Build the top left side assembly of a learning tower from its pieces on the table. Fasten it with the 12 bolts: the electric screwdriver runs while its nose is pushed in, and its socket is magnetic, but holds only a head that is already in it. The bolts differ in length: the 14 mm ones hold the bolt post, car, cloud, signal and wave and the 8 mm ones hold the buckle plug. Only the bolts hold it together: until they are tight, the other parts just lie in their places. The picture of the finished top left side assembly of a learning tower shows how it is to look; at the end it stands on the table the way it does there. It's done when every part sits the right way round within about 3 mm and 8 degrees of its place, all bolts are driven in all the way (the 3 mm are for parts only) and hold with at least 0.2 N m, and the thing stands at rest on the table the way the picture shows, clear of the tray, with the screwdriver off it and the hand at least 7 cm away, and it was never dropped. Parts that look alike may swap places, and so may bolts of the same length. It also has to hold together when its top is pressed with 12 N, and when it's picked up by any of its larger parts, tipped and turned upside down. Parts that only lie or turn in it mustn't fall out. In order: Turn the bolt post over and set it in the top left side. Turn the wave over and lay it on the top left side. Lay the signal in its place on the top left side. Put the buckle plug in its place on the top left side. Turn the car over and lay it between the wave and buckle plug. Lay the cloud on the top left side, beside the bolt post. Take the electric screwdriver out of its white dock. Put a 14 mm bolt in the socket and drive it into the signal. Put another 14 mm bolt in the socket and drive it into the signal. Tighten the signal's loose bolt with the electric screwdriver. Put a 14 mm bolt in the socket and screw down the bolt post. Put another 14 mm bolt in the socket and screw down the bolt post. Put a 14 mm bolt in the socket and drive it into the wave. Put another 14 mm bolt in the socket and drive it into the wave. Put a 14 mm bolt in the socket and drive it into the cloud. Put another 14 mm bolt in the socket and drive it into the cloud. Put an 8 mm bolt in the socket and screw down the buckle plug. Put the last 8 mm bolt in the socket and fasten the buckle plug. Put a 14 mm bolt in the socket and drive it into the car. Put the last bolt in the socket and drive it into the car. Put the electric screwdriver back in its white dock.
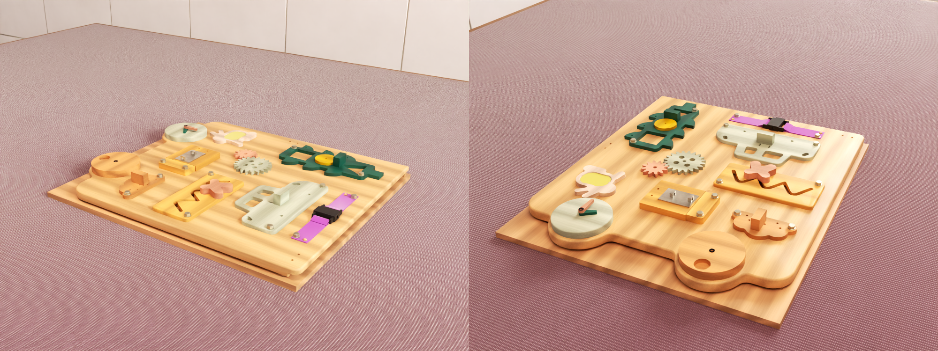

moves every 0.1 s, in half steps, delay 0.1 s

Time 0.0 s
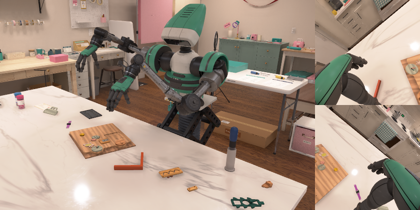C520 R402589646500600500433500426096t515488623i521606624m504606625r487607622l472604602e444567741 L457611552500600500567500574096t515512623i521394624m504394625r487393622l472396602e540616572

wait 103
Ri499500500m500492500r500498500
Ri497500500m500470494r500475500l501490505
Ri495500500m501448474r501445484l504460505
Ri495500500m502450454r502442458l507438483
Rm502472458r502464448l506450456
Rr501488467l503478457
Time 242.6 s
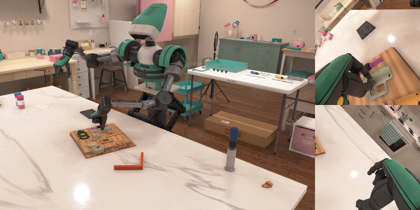C520 R352611677500600500449500414046t515505624i515588625m506543574r490540566l479539560e377602772 L420671622497600506557507418000t515462623i517446624m507456566r490458558l478459552e507631631

Lt500507501i499491501m500500505r500501505l501501504
Lt500505501i499494501m500500505r500501505l500501504
Lt500504501i499496500m500500504r500501504l500500504
Lm500500503r500501503
Lt500502500
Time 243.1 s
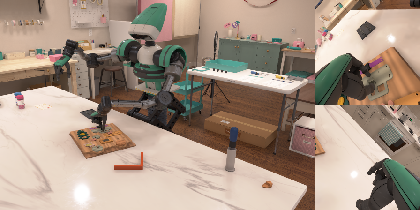C520 R352611677500600500449500414046t515505624i515588625m506543574r490540566l479539560e377602772 L420671622497600506557507418010t515471624i516435625m507456573r490460564l479461558e507631631

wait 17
Lt500499500
Lt500495500i500504500
hold
Lt500501500i500504500
Lt500501500i500504500
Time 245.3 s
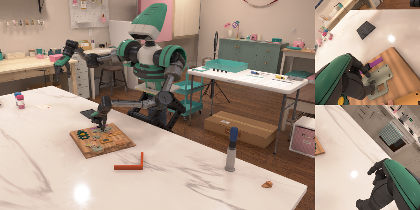C520 R352611677500600500449500414046t515505624i515588625m506543574r490540566l479539560e377602772 L420671621497600506557507418008t515470625i515438625m507456574r490460566l479460559e507631631

Li500504500
Li500504500
Li500505500
Li500505500
Li501505500
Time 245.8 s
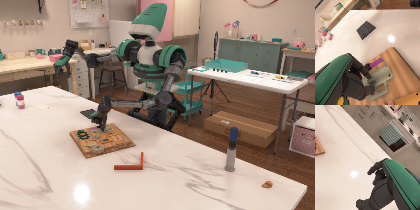C520 R352611677500600500449500414046t515505624i515588625m506543574r490540566l479539560e377602772 L420671622497600506557507418007t515472625i516444626m507456574r490460566l479460559e507631631

Lt500496499i500503499
Lt501490498i501507497m500500499r500499499l500500499
Lt501486497i502511496m500500497r500500497l500500497
Lt501487497i502511496r500500497
Lt501491497m500500497r500500497l501500498
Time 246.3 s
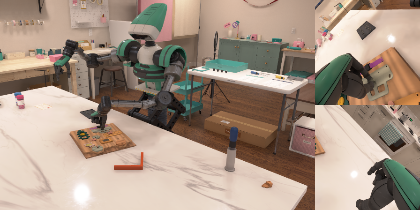C520 R352611677500600500449500414046t515505624i515588625m506543574r490540566l479539560e377602772 L420671622497600506557507418000t515463623i517450625m507456572r490460564l479460557e507631631

Lt501492498i502511496m500500497r500500497l501499498
Lm500500497r500500497l501499498
Lm500500497r500500497l500500498
Lt501491497i501512495m500500497r500499497l500500498
Lm500500497l500500498
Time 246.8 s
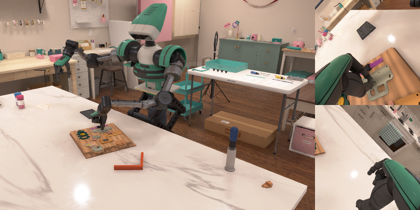C520 R352611677500600500449500414046t515505624i515588625m506543574r490540566l479539560e377602772 L420671622497600506557507418000t515461623i518450625m507456567r490460559l479460554e507631631

Lm500500497r500499498l500499498
L500502500i502513495m500500497
Lm500499498r499499499l500499499
L500504500i502512495l500499499
L501504497r500499499
Lr500499499
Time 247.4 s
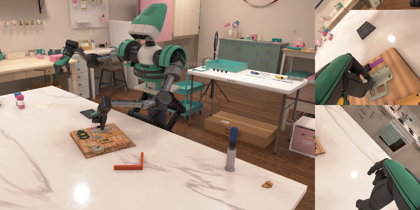C520 R352611677500600499449500414046t515505624i515588625m506543574r490540566l479539560e377602772 L420671622497600506557507418000t515462623i517450625m507455563r490458557l478458552e507631631

Li502512495
hold
Lt501492498i502511496
Lt501497499i501504498m500500501r500500501l500501501
L500500500t500501500i500498500m500500502r500501502
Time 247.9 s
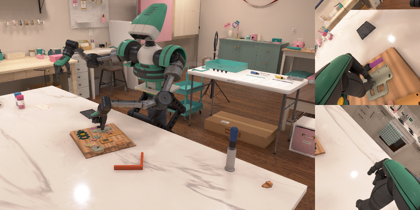C520 R352611677500600500449500414046t515505624i515588625m506543574r490540566l479539560e377602772 L420671622497600506557507418000t515461623i517449625m507455563r490457556l478458551e507631631

L500498500t500502500i500496500m500501502l500501501
Lt500504500i499495500l500500501
Lt500505501i499494500m500501502r500501502l501500502
Lt500510501i498490500m500501505r500501505l501501504
Lt500508501i499491500m499500506r500501506l500501504
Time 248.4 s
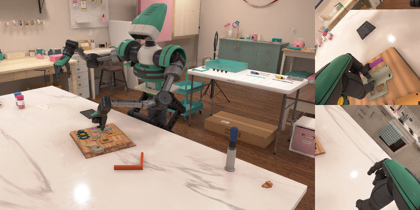C520 R352611677500600500449500414046t515505624i515588625m506543574r490540566l479539560e377602772 L420671622497600506557507418002t515466624i516442625m507456567r490459559l479459553e507631631

Lm499500506r500501505l500501504
Lr500500503l500501503
Lr500500502
Lm500500501l500500501
Lt500499500
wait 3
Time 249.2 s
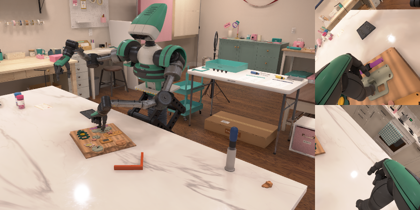C520 R352611677500600500449500414046t515505624i515588625m506543574r490540566l479539560e377602772 L420671622497600506557507418012t515472624i515435625m506456574r490460566l478461559e507631631

L500498500t500499500
L500494500
L500484500
L500468500
L500460500
L500460500
